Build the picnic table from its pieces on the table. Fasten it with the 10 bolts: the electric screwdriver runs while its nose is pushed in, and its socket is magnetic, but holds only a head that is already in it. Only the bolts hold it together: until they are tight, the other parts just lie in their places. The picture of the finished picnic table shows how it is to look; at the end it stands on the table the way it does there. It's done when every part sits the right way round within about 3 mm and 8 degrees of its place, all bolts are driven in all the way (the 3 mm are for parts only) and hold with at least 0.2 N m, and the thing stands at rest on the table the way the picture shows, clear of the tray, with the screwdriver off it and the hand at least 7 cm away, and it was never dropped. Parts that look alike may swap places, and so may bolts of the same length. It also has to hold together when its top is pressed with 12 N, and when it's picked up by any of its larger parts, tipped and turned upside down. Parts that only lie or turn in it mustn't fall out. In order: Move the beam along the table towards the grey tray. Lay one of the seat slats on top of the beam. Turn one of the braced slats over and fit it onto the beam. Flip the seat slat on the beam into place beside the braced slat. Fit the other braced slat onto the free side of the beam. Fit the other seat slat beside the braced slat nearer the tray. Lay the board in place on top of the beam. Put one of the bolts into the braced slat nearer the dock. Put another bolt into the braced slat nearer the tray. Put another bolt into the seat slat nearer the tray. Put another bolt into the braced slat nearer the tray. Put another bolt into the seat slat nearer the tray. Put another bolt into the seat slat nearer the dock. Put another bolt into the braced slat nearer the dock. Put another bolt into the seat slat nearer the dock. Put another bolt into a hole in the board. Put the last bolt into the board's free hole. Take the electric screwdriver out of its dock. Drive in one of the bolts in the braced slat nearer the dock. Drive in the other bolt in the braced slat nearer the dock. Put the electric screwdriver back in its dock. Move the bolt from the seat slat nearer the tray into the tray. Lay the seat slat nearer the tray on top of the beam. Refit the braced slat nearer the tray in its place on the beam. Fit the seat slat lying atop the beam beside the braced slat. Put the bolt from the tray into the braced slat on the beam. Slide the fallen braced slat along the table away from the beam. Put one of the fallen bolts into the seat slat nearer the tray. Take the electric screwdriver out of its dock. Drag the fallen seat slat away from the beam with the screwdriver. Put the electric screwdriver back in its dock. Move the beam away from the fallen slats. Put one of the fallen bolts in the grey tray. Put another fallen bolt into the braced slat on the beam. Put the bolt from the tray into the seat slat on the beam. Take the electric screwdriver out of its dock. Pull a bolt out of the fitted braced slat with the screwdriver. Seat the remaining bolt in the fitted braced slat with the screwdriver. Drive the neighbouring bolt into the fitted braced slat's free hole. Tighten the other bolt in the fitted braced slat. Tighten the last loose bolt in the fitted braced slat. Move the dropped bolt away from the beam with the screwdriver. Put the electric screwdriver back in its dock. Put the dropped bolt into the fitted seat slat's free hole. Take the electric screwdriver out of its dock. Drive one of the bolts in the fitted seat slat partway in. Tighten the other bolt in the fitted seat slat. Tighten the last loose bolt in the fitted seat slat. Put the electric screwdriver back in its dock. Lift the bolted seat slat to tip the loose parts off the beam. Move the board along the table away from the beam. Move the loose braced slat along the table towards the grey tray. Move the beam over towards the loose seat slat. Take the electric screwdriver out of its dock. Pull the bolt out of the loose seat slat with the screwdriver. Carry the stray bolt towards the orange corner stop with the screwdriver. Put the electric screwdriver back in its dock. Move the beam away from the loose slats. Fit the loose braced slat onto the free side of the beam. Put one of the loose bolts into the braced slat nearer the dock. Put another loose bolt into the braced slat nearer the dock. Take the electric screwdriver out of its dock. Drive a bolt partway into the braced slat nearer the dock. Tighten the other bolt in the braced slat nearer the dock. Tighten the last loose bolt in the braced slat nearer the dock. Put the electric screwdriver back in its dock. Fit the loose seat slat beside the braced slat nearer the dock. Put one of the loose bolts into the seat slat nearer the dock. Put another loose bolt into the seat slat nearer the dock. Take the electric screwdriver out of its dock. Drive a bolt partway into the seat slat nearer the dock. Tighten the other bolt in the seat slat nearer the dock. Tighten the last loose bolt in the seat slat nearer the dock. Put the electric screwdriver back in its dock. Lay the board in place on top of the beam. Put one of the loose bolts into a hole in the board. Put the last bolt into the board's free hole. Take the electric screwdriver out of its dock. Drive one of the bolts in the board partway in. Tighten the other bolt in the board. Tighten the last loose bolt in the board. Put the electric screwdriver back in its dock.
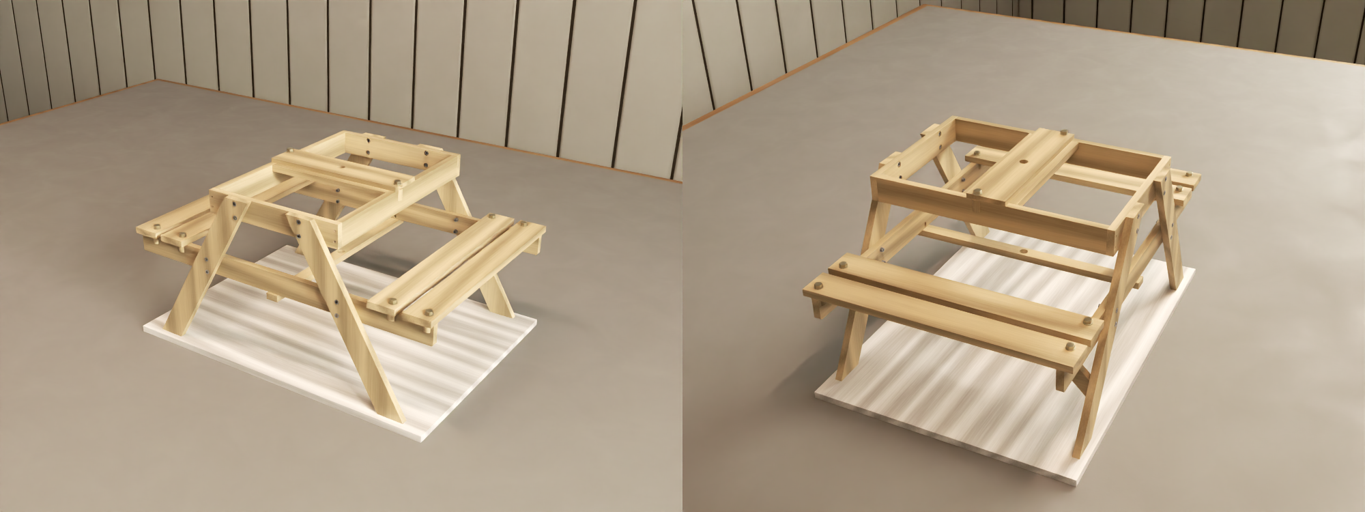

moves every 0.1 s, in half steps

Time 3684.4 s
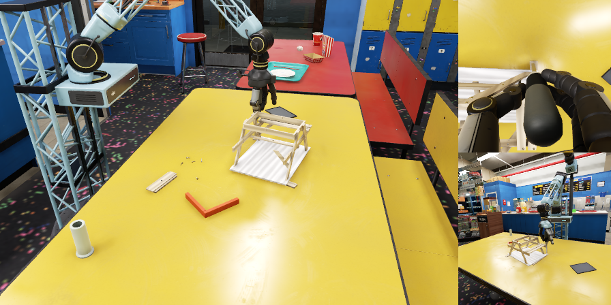C530 R530640602502600504546495589023t500479675i530519677m500525678r470595676e445497630

hold
hold
hold
hold
hold
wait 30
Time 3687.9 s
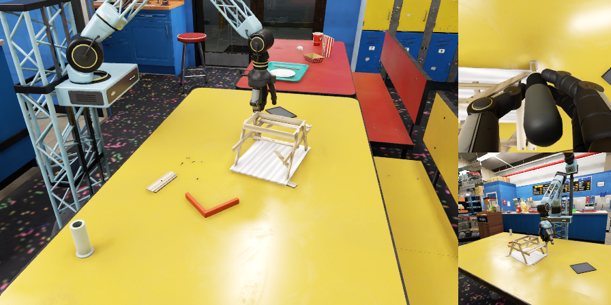C530 R530640602502600504546495589023t500479675i530519677m500525678r470595676e445497630

R499496502500480500500
R502496505500450500500
R502496508502432501500
R501496507502428501500e502496471
R500496509500426500500t500523490
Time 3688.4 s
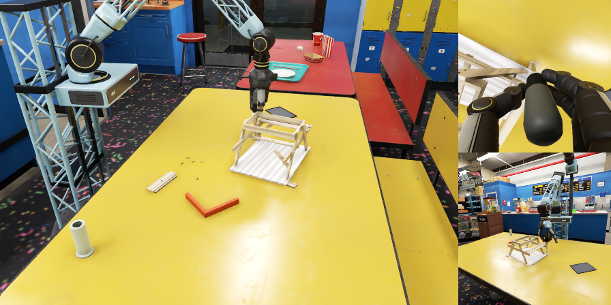C530 R530641603499600505503495600023t500479675i530519677m500525678r470595676e445496624

R499494511500426500500
R496494507502428501500
R496494507502428501500e500496475
R498494504502466501500
R501496498500528500500
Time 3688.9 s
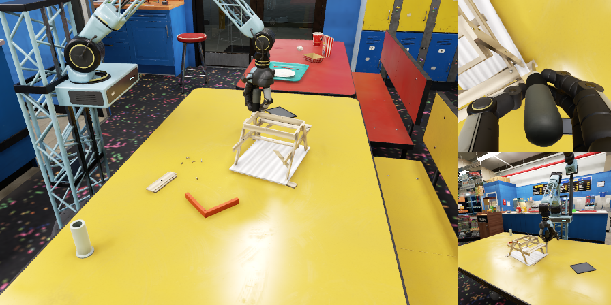C530 R530640605497600504450495586023t500479675i530519677m500525678r470595676e445495618

R502496492500568500500
R500496491500580500500e500504530
R500496491500580500500
R498496490500578500500
R497496489500578500500e498506533
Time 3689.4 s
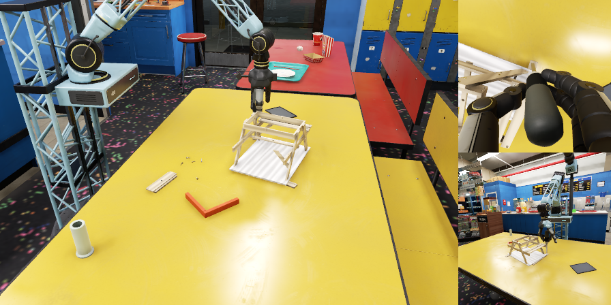C530 R530640603501600505521495598023t500479675i530519677m500525678r470595676e445496625

R496498491500578500500
R495498493500578500500
R495496493500578500500
R494494494500578500500e498510542
R493496496500578500500
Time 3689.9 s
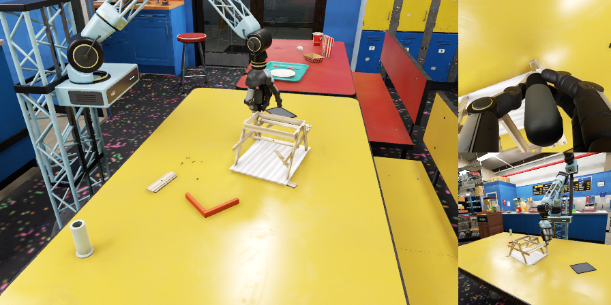C530 R529640601504600503582495557023t500479675i530519677m500525678r470595676e444498635

R493498496500576500500
R491498495500576500500e497514544
R490496497500578500500
R490496502500578500500
R494496499500536500500
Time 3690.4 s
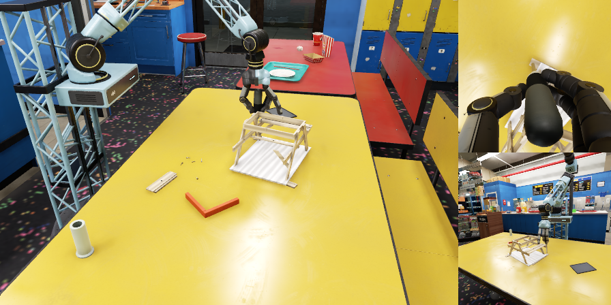C530 R527640601505600500599495491023t500479675i530519677m500525678r470595676e443502646

R504496497500472500500e502496488
R509494496500434500500
R507496499502422501500
R506496501500420500500
R507496504500422500500e503490461
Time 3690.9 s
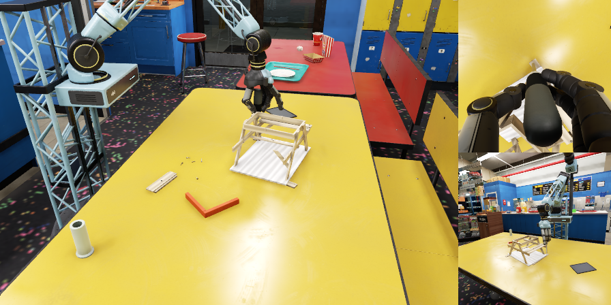C530 R529640600504600503586495552023t500479675i530519677m500525678r470595676e444499638

R508496506500422500500
R508496506500422500500
R506494506502422501500i500478490e504492463
R503496506502422501500
R502496510501422498500
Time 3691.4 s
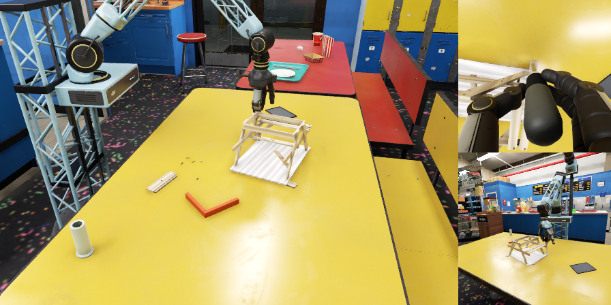C530 R530641602501600505528495596023t500479675i530519677m500525678r470595676e445497628

R502494510501424498500
R502494510502424501500e503498474
R500496509502422501500
R498496508500422500500
R496496507500422500500
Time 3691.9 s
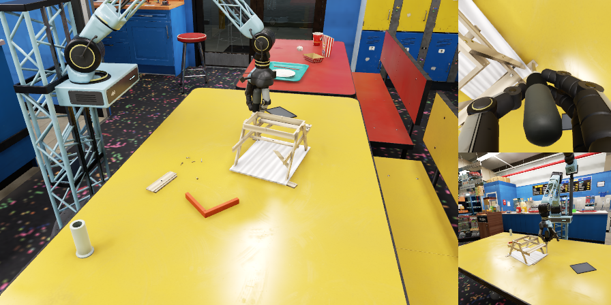C530 R530640605498600504463495593023t500479675i530519677m500525678r470595676e445496620

R498496504500464500500
R501496498502528501500e500502513
R501496494502568501500
R500496491500578500500
R498496490500578500500
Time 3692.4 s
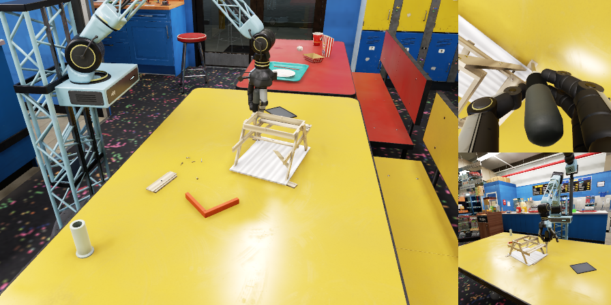C530 R530640604499600505491495599023t500479675i530519677m500525678r470595676e445496622

R498494490500578500500
R498496492499578502500e500506538
R498498492499578502500
R497498494500578500500
R493496492500578500500e495506538
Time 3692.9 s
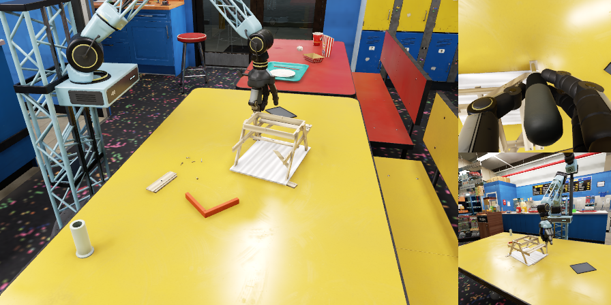C530 R530640602502600504555495583023t500479675i530519677m500525678r470595676e445497630

R492494494500578500500
R493496496500578500500
R491496495500578500500
R488496496500578500500e496514546
R489496499500578500500
